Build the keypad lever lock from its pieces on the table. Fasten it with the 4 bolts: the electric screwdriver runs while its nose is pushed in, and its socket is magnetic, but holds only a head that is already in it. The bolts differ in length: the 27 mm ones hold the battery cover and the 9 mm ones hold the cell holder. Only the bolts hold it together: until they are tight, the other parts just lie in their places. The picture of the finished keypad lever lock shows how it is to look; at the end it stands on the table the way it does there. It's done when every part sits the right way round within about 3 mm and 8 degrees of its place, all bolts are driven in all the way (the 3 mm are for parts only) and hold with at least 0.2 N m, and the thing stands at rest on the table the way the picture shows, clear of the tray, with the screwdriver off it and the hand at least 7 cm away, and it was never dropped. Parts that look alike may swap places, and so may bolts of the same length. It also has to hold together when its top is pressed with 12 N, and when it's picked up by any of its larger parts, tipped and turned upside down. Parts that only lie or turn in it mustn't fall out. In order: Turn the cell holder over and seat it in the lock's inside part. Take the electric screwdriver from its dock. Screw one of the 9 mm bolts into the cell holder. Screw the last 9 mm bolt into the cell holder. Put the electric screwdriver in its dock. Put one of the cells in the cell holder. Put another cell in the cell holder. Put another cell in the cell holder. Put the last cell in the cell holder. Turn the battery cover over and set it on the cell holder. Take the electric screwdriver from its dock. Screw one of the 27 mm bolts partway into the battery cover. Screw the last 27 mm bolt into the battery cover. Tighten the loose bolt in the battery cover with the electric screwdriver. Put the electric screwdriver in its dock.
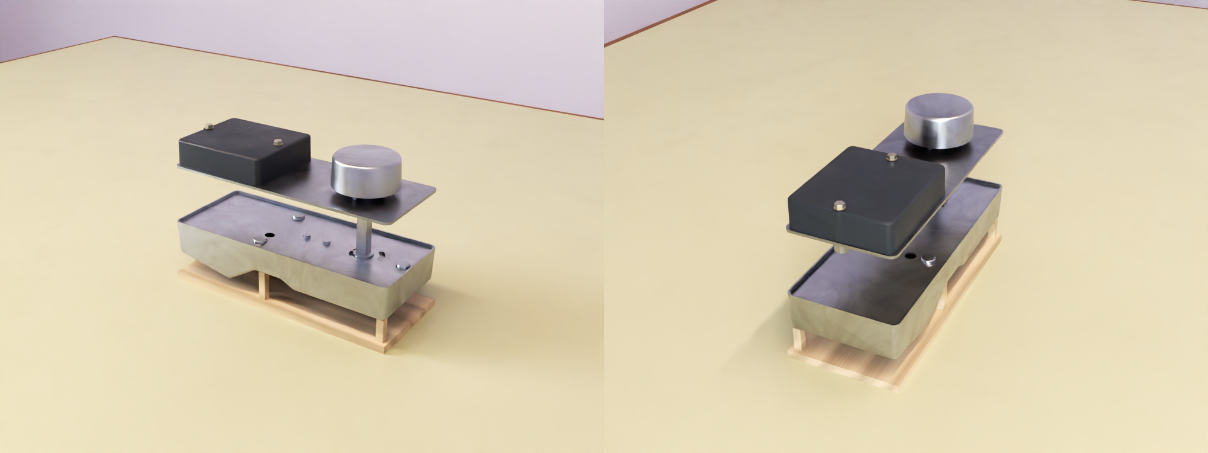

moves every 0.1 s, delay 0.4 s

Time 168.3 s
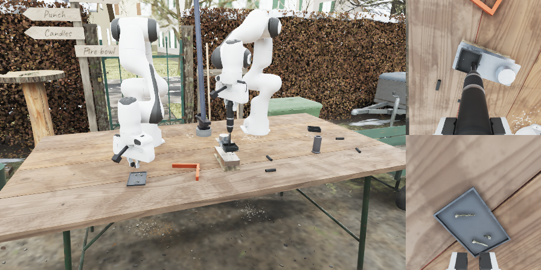C519 R427621500500600500411501546012e423481571 L533567536500600500449500586033e581476639

hold
hold
hold
hold
L500506501
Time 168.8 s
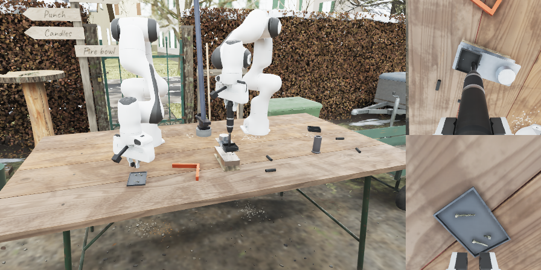C519 R427621500500600500411501546012e423481571 L533567536500600500449500586033e581476639

hold
hold
hold
hold
hold
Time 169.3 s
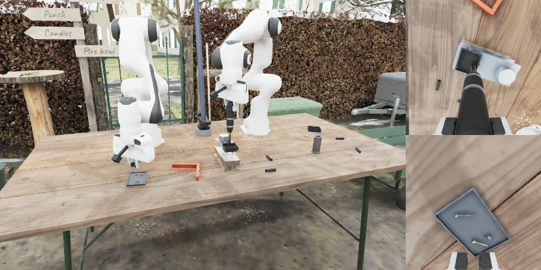C519 R427621500500600500411501546012e423481571 L533567536500600500449500586033e581476639

L500506501
hold
hold
hold
hold
